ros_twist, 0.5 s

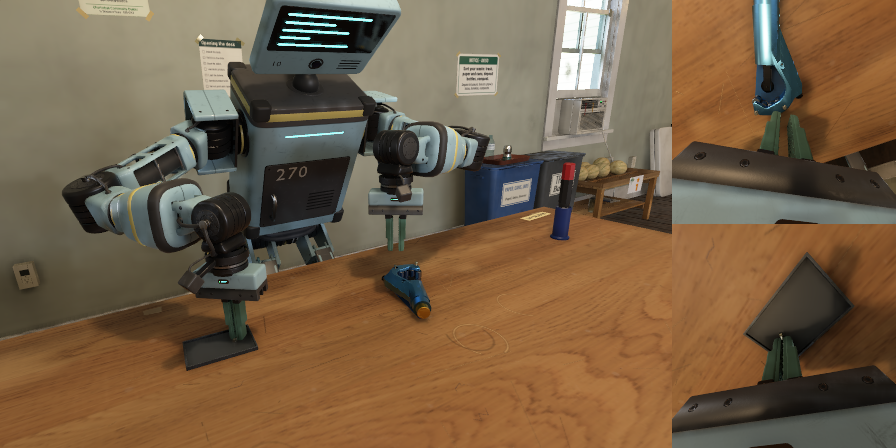R 512 -330 775, 0 0 -100, -63 -78 0, 2. L 484 32 851, 0 0 -100, -64 -77 0, 12. Base. Camera 1115 -438 1143, -85 44 -29, 47 88 -5

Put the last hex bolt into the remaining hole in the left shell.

right_twist: {linear: {x: -0.002, y: 0.010, z: 0.031}, angular: {x: 0.02, y: 0.00, z: 0.05}}
right_gripper: {position: 0.000}
left_twist: {linear: {x: -0.004, y: -0.002, z: 0.045}, angular: {x: -0.29, y: 0.13, z: -0.10}}
left_gripper: {position: 0.016}
cmd_vel: {linear: {x: 0.000, y: 0.000}, angular: {z: 0.000}}
